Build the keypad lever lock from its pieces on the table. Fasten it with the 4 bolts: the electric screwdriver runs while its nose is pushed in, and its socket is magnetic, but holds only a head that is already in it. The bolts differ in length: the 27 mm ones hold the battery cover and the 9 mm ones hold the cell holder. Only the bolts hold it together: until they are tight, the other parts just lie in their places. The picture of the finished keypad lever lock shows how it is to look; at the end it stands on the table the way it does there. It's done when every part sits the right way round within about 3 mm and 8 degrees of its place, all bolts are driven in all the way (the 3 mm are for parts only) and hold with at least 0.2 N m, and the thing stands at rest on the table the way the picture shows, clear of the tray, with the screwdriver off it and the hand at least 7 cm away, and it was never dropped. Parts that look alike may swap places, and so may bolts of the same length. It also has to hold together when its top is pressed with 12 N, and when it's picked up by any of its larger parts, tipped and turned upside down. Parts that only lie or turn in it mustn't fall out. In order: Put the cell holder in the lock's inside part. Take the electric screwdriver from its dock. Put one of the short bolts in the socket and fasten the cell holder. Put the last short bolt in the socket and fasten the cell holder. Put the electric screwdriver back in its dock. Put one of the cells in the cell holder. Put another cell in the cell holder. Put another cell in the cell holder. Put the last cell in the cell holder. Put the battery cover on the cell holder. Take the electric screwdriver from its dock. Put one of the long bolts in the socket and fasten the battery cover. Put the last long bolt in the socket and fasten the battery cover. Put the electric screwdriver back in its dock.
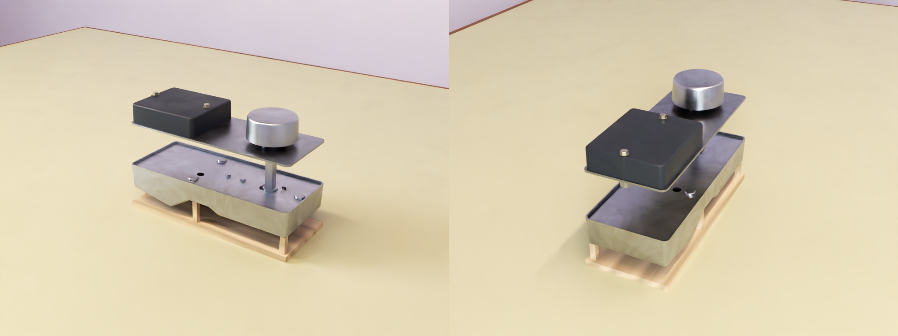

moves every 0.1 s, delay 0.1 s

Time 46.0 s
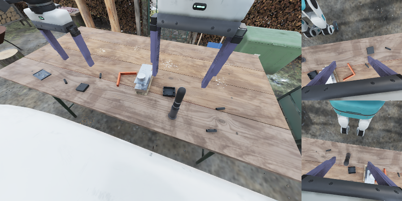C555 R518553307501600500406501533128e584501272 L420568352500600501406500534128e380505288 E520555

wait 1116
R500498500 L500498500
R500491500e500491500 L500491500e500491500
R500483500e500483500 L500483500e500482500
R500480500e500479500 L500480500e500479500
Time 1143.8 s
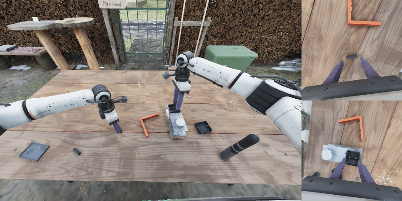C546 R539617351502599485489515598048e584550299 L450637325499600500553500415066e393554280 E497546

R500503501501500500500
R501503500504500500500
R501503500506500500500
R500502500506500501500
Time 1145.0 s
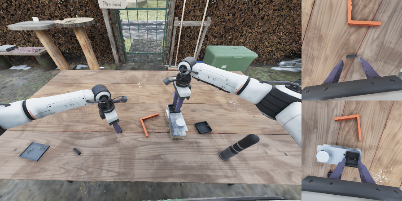C546 R538619351500600499489501599048e592552296 L450637326499600500553500415066e393554280 E497546

R501504501
hold
R500500500
R501500500
hold
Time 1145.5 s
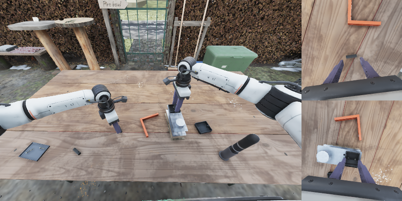C546 R538619351500600499489501599048e592552296 L450637326499600500553500415066e393554280 E497546

hold
hold
R500501500
hold
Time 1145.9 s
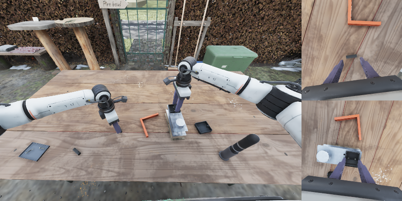C546 R538619351500600499489501599048e592552296 L450637325499600500553500415066e393554280 E497546

hold
hold
hold
hold
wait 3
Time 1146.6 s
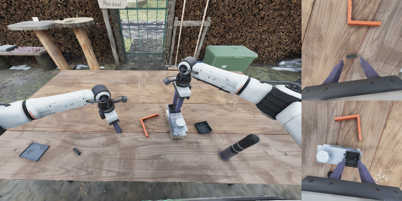C546 R538619351500600499489501599048e592552296 L450637325499600500553500415066e393554280 E497546

hold
hold
hold
hold
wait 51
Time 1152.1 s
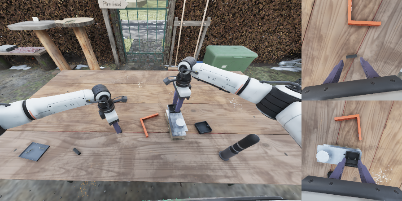C546 R538619351500600499489501599048e592552296 L450637325499600500553500415066e393554280 E497546

hold
hold
hold
hold
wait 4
